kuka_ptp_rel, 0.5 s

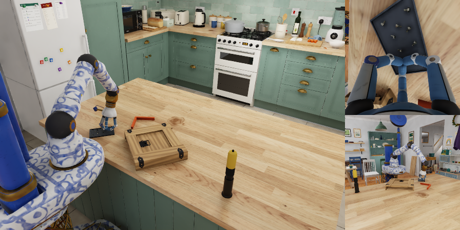R joints -27 57 -2 85 13 56 19, 453 234 17, -33 1 -94, 94 -3 -33, 0, tips 0 -8 132, 8 4 133, -7 4 132. Torso joints 534. Base. Camera -383 -873 868, 71 51 -49, 59 -81 0

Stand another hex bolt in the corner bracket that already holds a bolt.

PTP_REL {A1 -10.59, A2 -6.77, A3 -4.64, A4 13.02, A5 5.40, A6 -15.54, A7 20.01}
GRIP(0.0)
